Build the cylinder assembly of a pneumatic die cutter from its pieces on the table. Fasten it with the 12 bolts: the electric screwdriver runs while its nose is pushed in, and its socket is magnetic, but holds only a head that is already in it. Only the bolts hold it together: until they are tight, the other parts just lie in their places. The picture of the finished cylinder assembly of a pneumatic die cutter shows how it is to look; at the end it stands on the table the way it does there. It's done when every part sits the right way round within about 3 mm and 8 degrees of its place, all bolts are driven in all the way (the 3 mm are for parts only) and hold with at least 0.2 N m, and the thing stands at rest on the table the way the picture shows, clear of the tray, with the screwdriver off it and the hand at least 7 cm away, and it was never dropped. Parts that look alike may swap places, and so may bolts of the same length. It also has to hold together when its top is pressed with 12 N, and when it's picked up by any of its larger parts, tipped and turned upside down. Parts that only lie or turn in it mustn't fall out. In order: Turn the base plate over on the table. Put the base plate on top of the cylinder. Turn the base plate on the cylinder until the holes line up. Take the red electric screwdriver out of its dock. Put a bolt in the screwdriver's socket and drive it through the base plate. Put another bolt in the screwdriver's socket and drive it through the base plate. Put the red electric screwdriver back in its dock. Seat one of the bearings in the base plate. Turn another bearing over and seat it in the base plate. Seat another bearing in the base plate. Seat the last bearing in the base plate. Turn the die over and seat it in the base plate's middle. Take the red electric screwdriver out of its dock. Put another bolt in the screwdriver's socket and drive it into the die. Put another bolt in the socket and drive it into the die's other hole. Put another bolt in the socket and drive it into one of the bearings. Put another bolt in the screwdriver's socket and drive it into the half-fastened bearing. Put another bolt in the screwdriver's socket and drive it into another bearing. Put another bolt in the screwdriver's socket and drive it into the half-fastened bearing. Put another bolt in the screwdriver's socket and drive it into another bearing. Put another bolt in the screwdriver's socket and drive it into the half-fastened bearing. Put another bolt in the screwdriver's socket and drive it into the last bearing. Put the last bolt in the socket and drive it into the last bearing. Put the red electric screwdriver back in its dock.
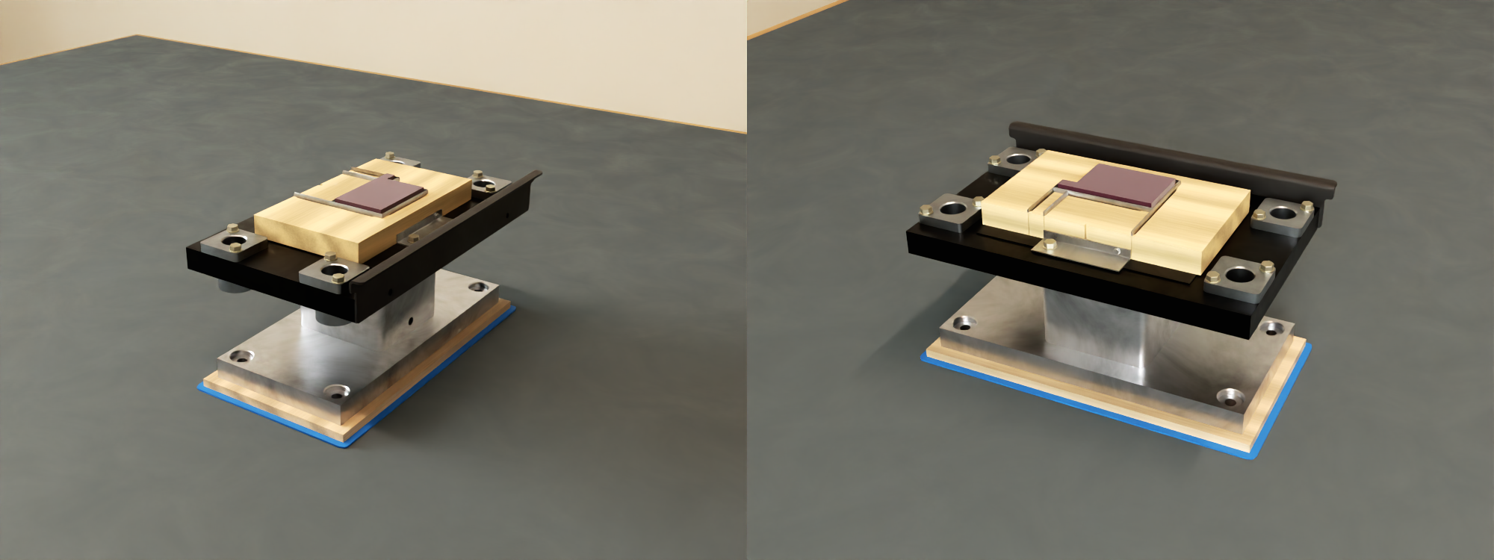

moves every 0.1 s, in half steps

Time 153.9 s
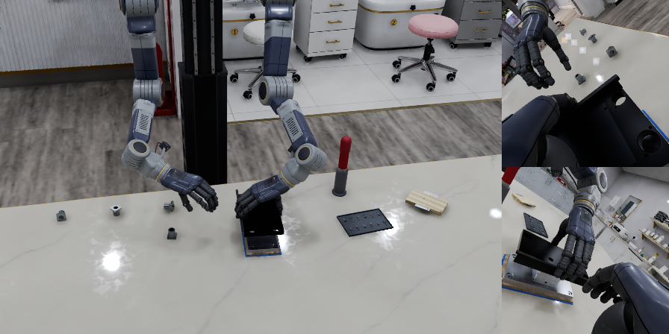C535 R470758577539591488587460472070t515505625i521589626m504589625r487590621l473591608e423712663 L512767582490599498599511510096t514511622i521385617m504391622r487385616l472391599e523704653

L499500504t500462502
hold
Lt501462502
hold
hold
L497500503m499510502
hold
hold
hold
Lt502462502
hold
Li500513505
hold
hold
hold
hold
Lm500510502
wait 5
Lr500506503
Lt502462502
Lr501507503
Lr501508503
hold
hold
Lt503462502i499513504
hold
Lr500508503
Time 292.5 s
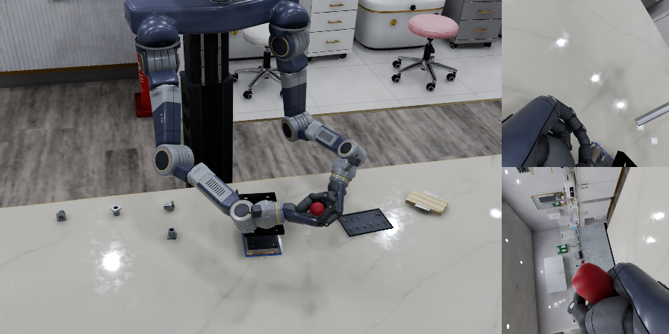C535 R556715537572440536567544440000t535561604i519535571m505536568r491532563l478531561e449730593 L548763571412527461454434559000t517459606i520448608m507455563r490457556l478458551e545748676

R504524535m501508490 L494490494507498499500
R504518530 L497492497504498499500
R504512521
R501504513
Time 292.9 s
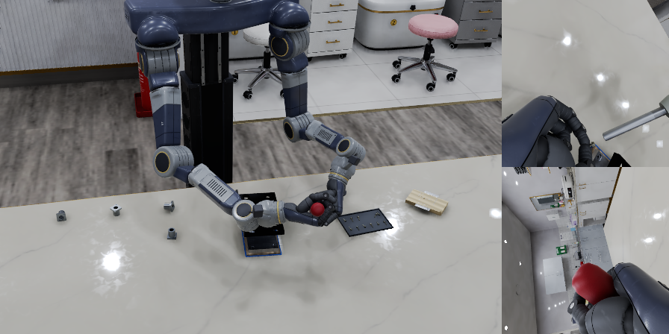C535 R558719543572440535567545440000t535561604i519535571m506536568r491532563l478531561e448734597 L547762570413529461453432555000t517459606i520448608m507455563r490457556l478458551e546748675

hold
Rm500508490
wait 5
Ri502512487
hold
Rr499509491 Lt504485491
hold
hold
Lt504485490
hold
Rm499508491
hold
hold
hold
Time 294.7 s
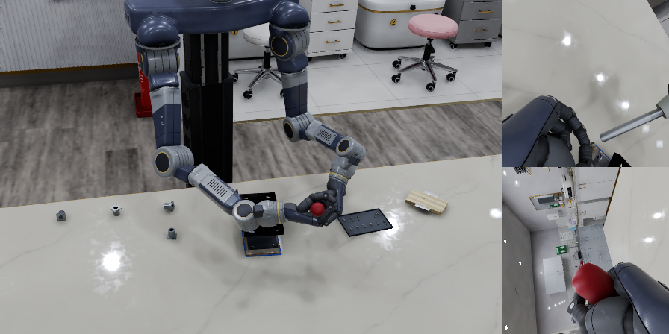C535 R558720544572440536567545440000t535561604i519535571m506536569r491532563l478531561e448734598 L547762570413529461453432556000t518459606i520448608m507455563r490457556l478458551e546748675

hold
Rm500508490
Rr499510492
hold
hold
Rm501508490
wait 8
Rm500508490
Ri501511486
hold
hold
hold
L499496501
L499492499
L500490497
L503490494
